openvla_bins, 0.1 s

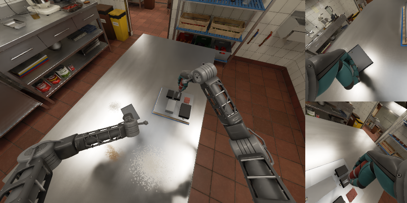R 189 -99 663, -1 55 84, -20 -82 54, 27, tips 15 24 124, 23 66 125, 6 67 125, -10 44 56. L -149 149 732, -3 52 85, 47 76 -44, 0, tips 18 -39 106, 19 -52 108, 7 -44 69, -10 -42 61. Base. Head 0 58. Camera 1476, 0 -52 -85

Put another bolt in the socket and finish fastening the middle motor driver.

128 128 128 128 128 128 32 128 128 128 128 128 128 128 128 128 128 128 128 127 130 127 126 135 140 0 128 128 128 128 128 128 128 128 128 128 128 128 128 128 128 128 128
